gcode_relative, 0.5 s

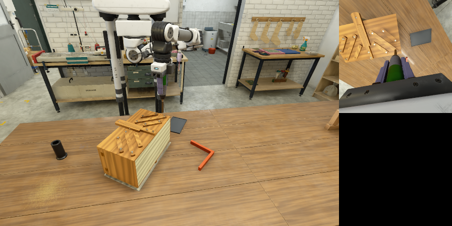R 671 109 1074, 0 -1 -100, -86 50 0, 31. Base. Camera 1335 30 1380, -83 14 -54, 15 99 2

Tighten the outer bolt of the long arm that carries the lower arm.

G91 G1 X0.4 Y2.5 Z-0.2 A0.0 B0.0 C0.0 S0.0
